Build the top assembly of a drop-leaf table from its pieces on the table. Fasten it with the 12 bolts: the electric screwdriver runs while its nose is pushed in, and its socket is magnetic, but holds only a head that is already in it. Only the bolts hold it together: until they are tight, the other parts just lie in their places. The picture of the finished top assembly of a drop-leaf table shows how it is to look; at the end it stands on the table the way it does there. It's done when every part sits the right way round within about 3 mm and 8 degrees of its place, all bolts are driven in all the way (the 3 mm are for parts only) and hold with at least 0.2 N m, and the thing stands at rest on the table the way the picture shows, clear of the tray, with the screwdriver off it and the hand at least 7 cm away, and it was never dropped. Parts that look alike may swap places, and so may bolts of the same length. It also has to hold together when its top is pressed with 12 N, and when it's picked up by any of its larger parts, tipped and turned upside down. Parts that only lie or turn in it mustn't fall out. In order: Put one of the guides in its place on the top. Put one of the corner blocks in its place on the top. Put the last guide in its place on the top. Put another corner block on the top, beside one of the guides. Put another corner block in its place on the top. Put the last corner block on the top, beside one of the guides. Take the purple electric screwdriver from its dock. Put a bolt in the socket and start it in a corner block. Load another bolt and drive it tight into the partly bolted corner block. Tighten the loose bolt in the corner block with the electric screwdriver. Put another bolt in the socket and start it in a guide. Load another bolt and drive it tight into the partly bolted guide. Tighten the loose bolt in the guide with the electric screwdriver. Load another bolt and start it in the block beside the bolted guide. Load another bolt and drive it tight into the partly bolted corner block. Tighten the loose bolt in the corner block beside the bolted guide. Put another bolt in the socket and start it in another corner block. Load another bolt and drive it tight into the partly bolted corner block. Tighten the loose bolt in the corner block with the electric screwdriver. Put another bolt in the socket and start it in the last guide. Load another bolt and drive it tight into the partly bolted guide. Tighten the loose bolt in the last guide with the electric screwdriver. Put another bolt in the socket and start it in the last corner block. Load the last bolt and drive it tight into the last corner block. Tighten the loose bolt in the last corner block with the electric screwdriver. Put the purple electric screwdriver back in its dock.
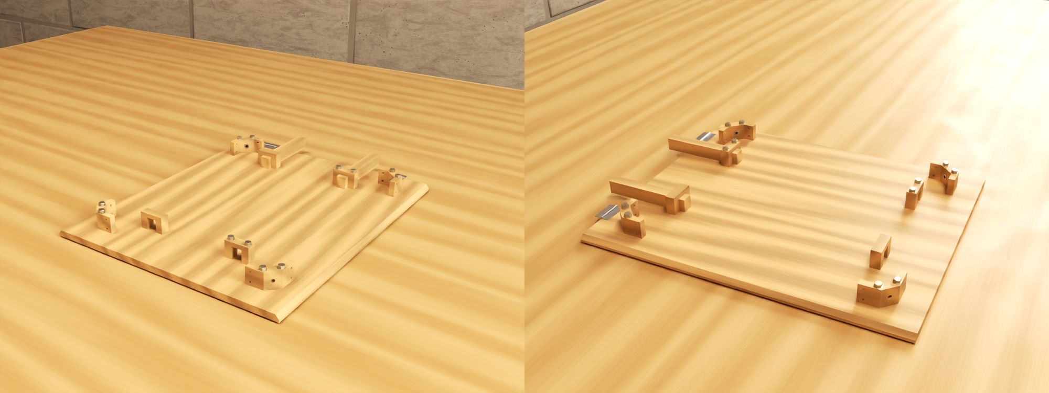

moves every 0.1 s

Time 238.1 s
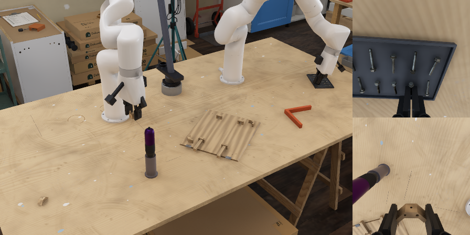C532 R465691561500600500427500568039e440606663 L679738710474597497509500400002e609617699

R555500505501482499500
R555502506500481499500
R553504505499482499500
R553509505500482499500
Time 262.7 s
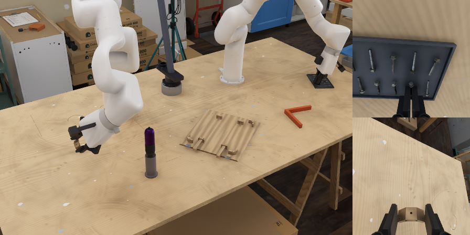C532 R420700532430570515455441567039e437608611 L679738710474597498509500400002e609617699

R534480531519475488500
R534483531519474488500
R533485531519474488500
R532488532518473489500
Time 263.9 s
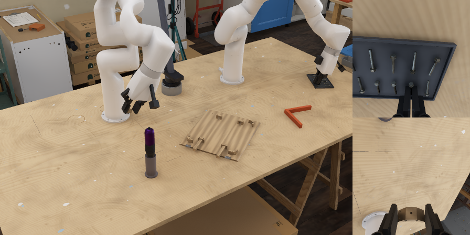C532 R461691571455589496431463438039e435604658 L679738710474597497509500400002e609617699

R534501532511468494500
R534500532510468494500
R534500533509467495500
R533499531508467495500
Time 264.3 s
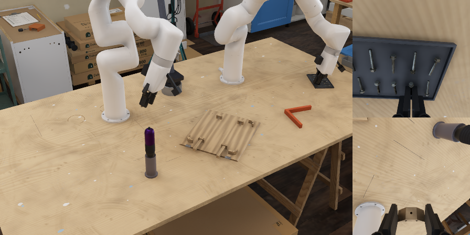C532 R475691584466593489466477409039e427607666 L679738710474597497509500400002e609617699

R533501532507466496500
R533501530506467497500
R534504531505467498500
R533506530505467498500
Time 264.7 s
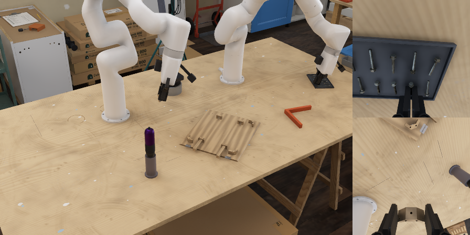C532 R489692597476595482512485402039e419608667 L679738710474597497509500400002e609617699

R533510530503467499500
R534511530502466499500
R535514531501466500500
R534515529501466500500
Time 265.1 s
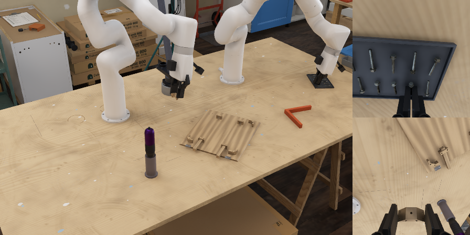C532 R503697609486596476557488419039e416607662 L679738710474597497509500400002e609617699

R533519530500466501500
R532521530498467501500
R526518525498473501500
R514510514499485500500
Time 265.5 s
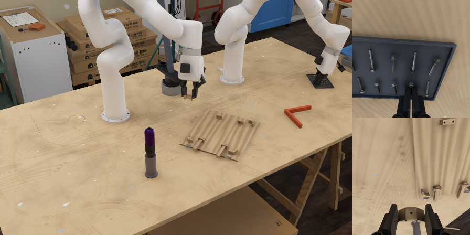C532 R515705620495595470586488450039e421604656 L679738710474597497509500400002e609617699

hold
hold
hold
R502502501500498501500
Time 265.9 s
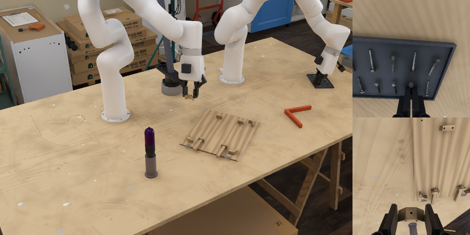C532 R515705621496595470586488451039e421604656 L679738710474597497509500400002e609617699

R513512511498487502500
R525523522496475503500
R531529529494468504500
R534530531494467504500
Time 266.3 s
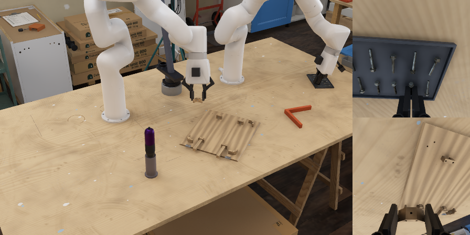C532 R526714629502593464598491484039e432602650 L679738710474597498509500400002e609617699

R533530532494467504500
R531530531494469504500
R525528525494474504500
R518526518495481503500
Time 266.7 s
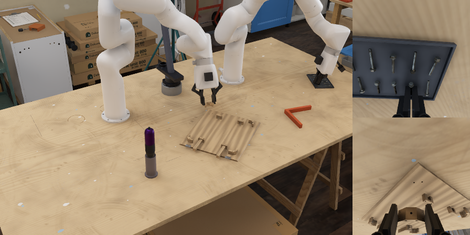C532 R537726640511591459597499524039e452604639 L679738710474597497509500400002e609617699

R510522511497489501500
R504517506499495500500
R501509502
hold
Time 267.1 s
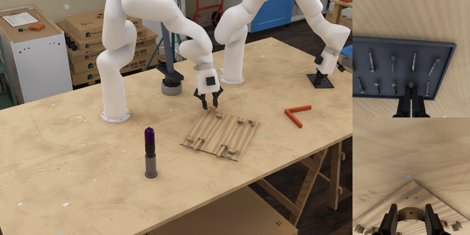C532 R539732642514590459595500531039e460607634 L679738710474597497509500400002e609617699

hold
hold
R500500499
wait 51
R500501500
R500504500
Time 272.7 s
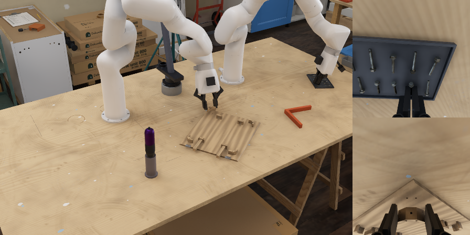C532 R539732642514590459595500531039e460607634 L679738710474597497509500400002e609617699

R501508499499500500500
R501509499
R500508499
R501505500500500500500
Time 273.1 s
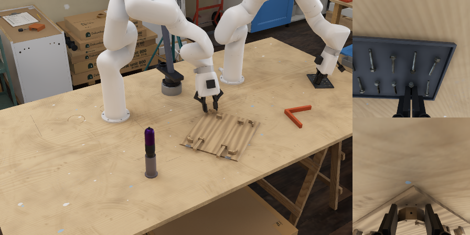C532 R539736642513590458595500531039e463608633 L679738710474597497509500400002e609617699

R500503500
R501502501
R500502501
hold
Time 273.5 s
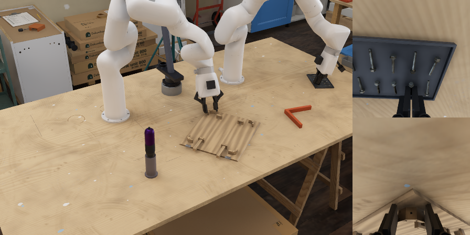C532 R539737642513590458595500531039e465609632 L679738710474597497509500400002e609617699

R500501500
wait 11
R500501500500500500515
R500501500500500500505
hold
hold
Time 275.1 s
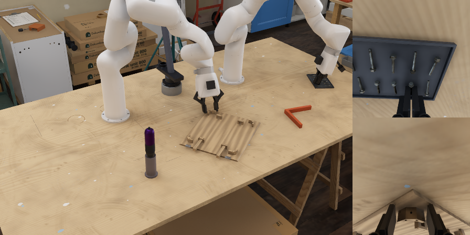C532 R539737642514590458595500531045e465609632 L679738710474597497509500400002e609617699

hold
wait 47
R500498499
R500492499
R500483499500501500500
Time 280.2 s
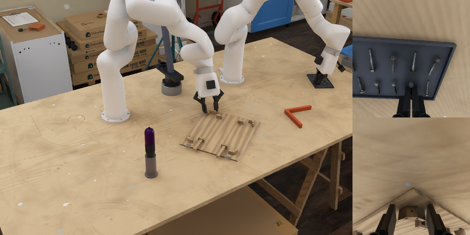C532 R539736642513590458595500531045e464608632 L679738710474597497509500400002e609617699

R500472496501503499500
R500464489502506498500
R501456481504511496500
R500452477505514495517
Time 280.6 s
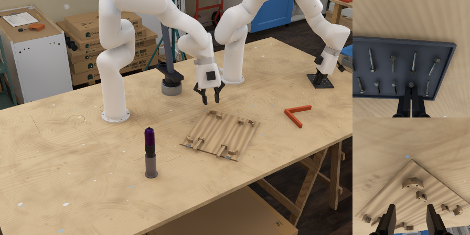C532 R539722638513590459597496522045e450603639 L679738710474597497509500400002e609617699

R501449475505515494500
R501450476505515495500
R502449475504516495500
R502449475504516495500
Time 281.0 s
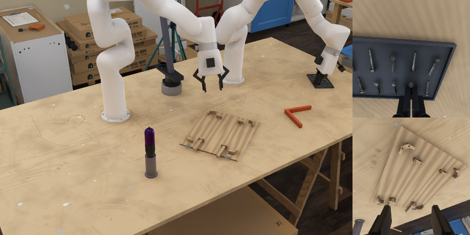C532 R539700627512592463599487500062e435602649 L679738710474597497509500400002e609617699

R501450474505516495500
R499451471506518495500
R495455469506521495500
R491459464506524494500
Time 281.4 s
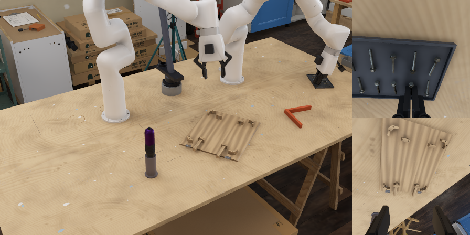C532 R538680616511594467594480474062e428603653 L679738710474597497509500400002e609617699

R486467459507527493500
R483472454508531492500
R479480452508533493500
R476485451508534493500
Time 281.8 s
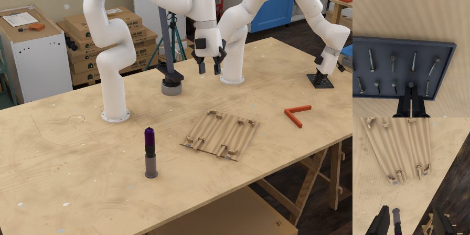C532 R531669598509596473572475435062e427603654 L679738710474597497509500400002e609617699

R474491453508534493500e505500502
R471495452508536493500
R470500455508535495500
R469502454508536495500
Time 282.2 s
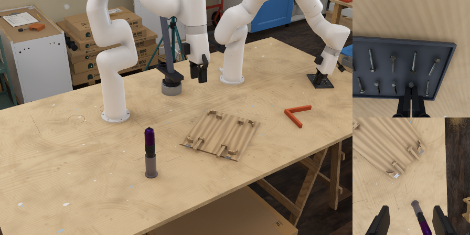C532 R519666579506598481528480406062e429603654 L679738710474597497509500400002e609617699

R470504455507535496500
R469504455507536496500
R467509456507536497500
R465513459506535498500
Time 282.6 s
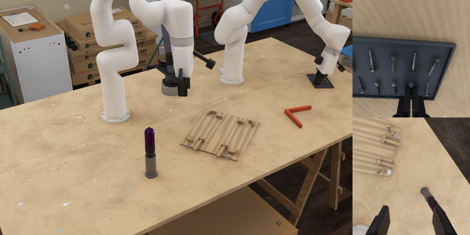C532 R506668560504599489477490403062e433602648 L679738710474597497509500400002e609617699

R461517463506535499500
R458520468506534499500
R458521472505532500500
R459525475505531501500
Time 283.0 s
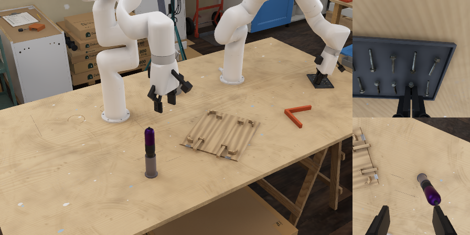C532 R489676546502600496433498426062e435602641 L679738710474597497509500400002e609617699

R468524480504525501500
R477522485502518501500
R486520492501510500500
R495515497
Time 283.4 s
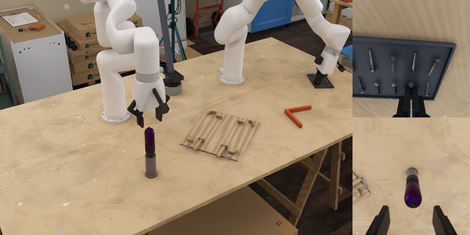C532 R478686540501600500415501447062e436602636 L679738710474597497509500400002e609617699

R499508499
hold
hold
hold
hold
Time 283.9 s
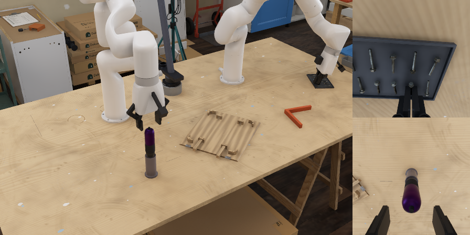C532 R478688540501600500415501447062e436602636 L679738710474597497509500400002e609617699

hold
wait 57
R500503500
R500509500
R499518501
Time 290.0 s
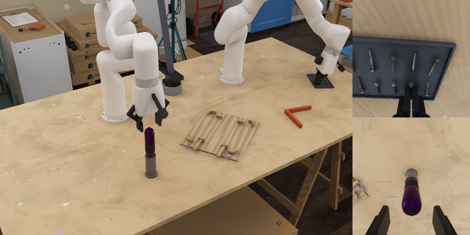C532 R478690540501600500415501447062e437602635 L679738710474597497509500400002e609617699

R499525502500500501486
R499525501
R500522500
R500517500
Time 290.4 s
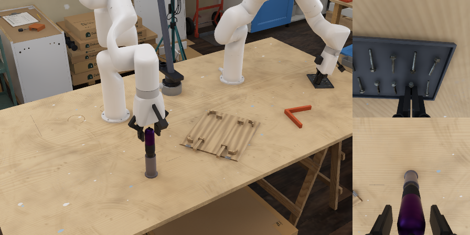C532 R478700540500600500415500447050e438602632 L679738710474597497509500400002e609617699

R500514501
R501509500
hold
hold
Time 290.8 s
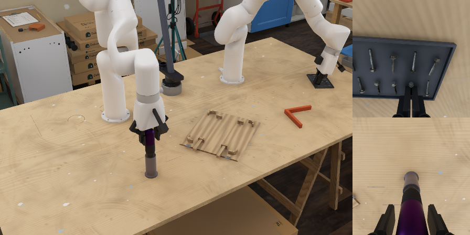C532 R478703540500600500415500447048e438602631 L679738710474597497509500400002e609617699

R500500500500500499460
R500500500500500499460
R499500500500500500460
R499500500500500500461
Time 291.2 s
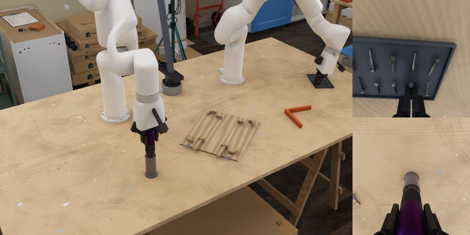C532 R478703540500600500415500447035e438602631 L679738710474597497509500400002e609617699

R500500500
hold
hold
hold
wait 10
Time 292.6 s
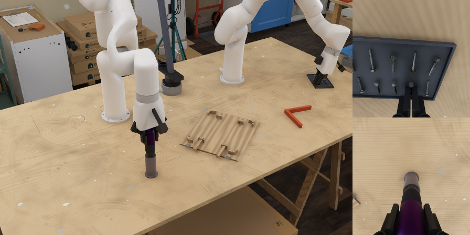C532 R478703540501600500415501447035e438602631 L679738710474597497509500400002e609617699

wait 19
R500499500 L500500500
R500493500 L500495500
R500484500 L499488498500501500500
R500470499 L499481491498504500500
R500458498 L497479480495509500500
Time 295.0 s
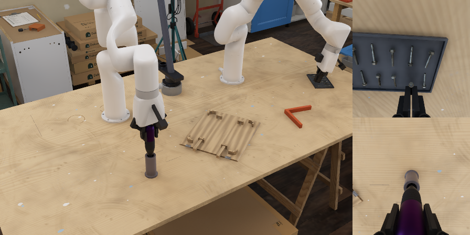C532 R478697541501600500415501447035e437602633 L679734709474597497507499400002e607614701

R500450498 L494480466492514499500
R501449500 L489484455490519499500
R507450503501500500500 L486487449489522499500
R515456507502500499500 L485488448488522498500
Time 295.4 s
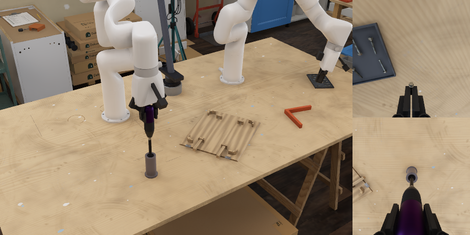C532 R478678541501600501415501448035e436602638 L675727692474596491481486403002e601610704

R530473515505500498500 L481490450488522498500
R543490523507500497500 L474493450488523497500
R551503529509499496500 L472495454488523496500
R551503528508499495500 L470495457487522496500
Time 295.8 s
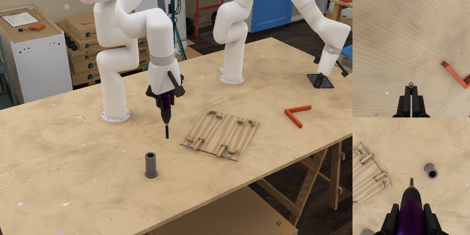C532 R494672549505599509415509447035e438602635 L665723672474595483450472418002e595607708

R549502526509500495500 L467497458487521496500
R550502528509499495500 L464498458487522495500
R549502527508499495500 L462500460488522495500
R549501526508500495500 L463499462488521494500
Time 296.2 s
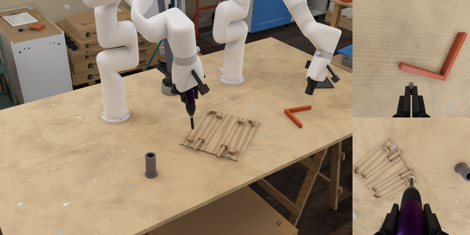C532 R515673560512597521417521448035e442603630 L650723655473593475426463444002e589605711

R550502526509500495500 L460499461488521494500
R551502527509499495500 L459499459487521493500
R550503527508499495500 L459500462488520492500
R550502527508500495500 L458502464488521492500
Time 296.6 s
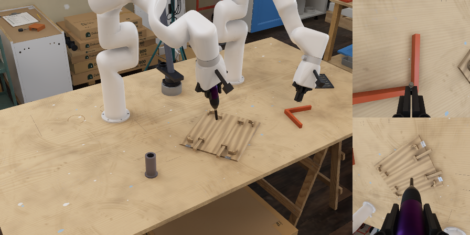C532 R536674571518593533419533451035e448605623 L633722639473590467410464476002e585604713

R549505527508500495500 L457501467487521492500
R548508527508500495500 L455501470487521491500
R548512528509499495500 L453501473487521490500
R545513525508500495500 L451502477488520490500
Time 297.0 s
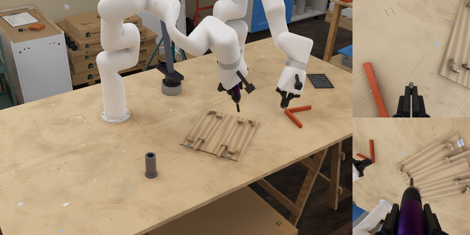C532 R557677582523587544422544455035e456609616 L614723626472587459404475511002e581603713

R539515522507500496500e517513483 L451502483488519490500
R533513520505500496500 L448502486488519490500
R521513514503500497500 L453501489489517490500
R511511508 L460499490491514491500
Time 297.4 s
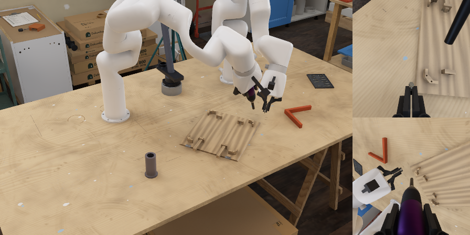C532 R571684590527582550424551459035e462614610 L593724620473583452408492539002e577603714

R504506503 L472496492494509494500
R501502502 L483493493497505497500
L495494495
hold
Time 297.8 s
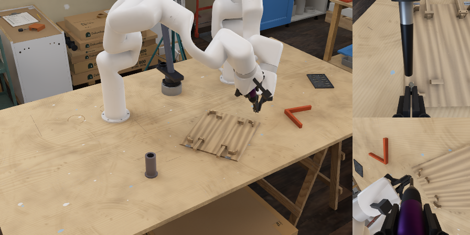C532 R572685591528582550425551459035e462614610 L585722618473582450412500548002e576603715

hold
hold
R500499499501500500500
hold
hold
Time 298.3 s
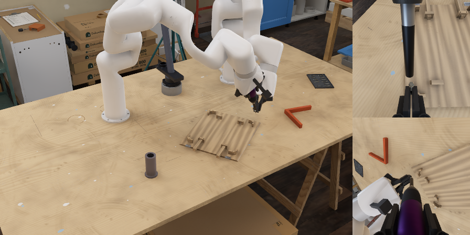C532 R572686591528582551424551459035e463614610 L585722618473582450412500547002e576603715

hold
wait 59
L499499499
L499499497
L499498495
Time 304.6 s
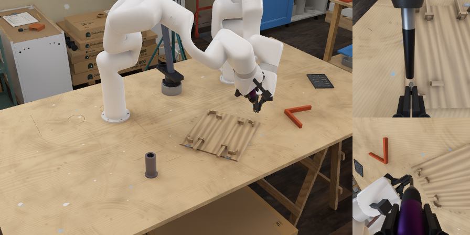C532 R572685591528582551425551459035e463614610 L585721617473582450412500547002e576603715

L499497496
L499497498
L499496498
L500497498
